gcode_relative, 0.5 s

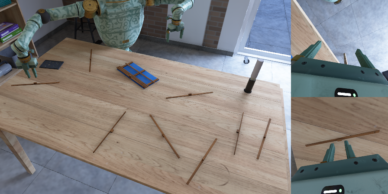R 325 -738 68, 0 0 -100, 36 93 0, 31. L 438 279 133, 0 0 -100, 0 100 0, 110. Base. Camera 1677 -641 948, -64 35 -68, 47 88 1

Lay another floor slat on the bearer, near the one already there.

T1 G91 G1 X-1.3 Y-4.5 Z-14.9 A0.2 B0.3 C-0.9 S31.4
